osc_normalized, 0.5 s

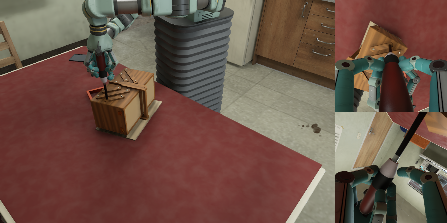R 638 285 298, 23 97 -11, -97 23 -1, 36, tips 0 -35 147, 21 9 145, -18 11 144. L 650 286 315, 6 -1 -100, 99 12 6, 26, tips 0 23 132, 19 -10 132, -18 -9 132. Base. Camera 931 1221 835, -42 -67 -61, -85 53 -1

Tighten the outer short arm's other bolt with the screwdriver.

[-0.003, 0.001, 0.001, 0.000, 0.000, 0.000, 0.37, 0.000, -0.007, 0.003, 0.004, 0.015, 0.000, -0.013, 0.021, 0.003, 0.000, 0.000, 0.000, 0.000, 0.000, 0.000, 0.84, 0.000, 0.000, 0.000, 0.006, -0.003, 0.009, 0.000, 0.000, 0.000, 0.000, 0.000, 0.000]
